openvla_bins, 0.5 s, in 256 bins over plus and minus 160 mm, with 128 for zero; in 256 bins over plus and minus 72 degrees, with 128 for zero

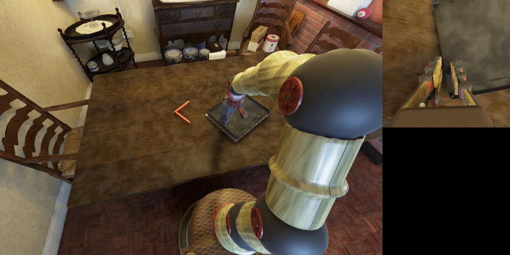R 187 -38 836, 1 45 89, 83 -49 24, 18. Base. Camera 1522, 0 -57 -82

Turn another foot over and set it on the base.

163 165 109 131 124 120 16 128 128 128
